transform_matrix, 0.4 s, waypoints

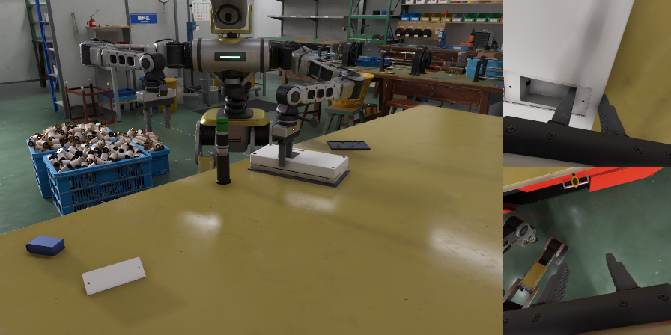R 365 -224 133, 0 0 -100, 71 -71 0, 58. L 450 195 47, 3 -2 -100, 89 -45 3, 35. Base. Camera 1665 127 490, -93 -3 -36, -3 100 0
right matrix: 0.707 0.707 0.004 0.365 0.707 -0.707 0.002 -0.224 0.005 0.002 -1.000 0.133; gripper: 0.058
left matrix: 0.453 0.891 0.025 0.450 0.891 -0.453 -0.021 0.195 -0.008 0.032 -0.999 0.047; gripper: 0.035
base: 0.000 0.000 0.000

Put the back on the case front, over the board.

right matrix: 0.707 0.707 0.001 0.365 0.707 -0.707 0.003 -0.224 0.003 -0.001 -1.000 0.133
left matrix: 0.453 0.892 -0.003 0.451 0.892 -0.453 -0.003 0.195 -0.004 -0.001 -1.000 0.041; gripper: 0.000
base: 0.000 0.000 0.001
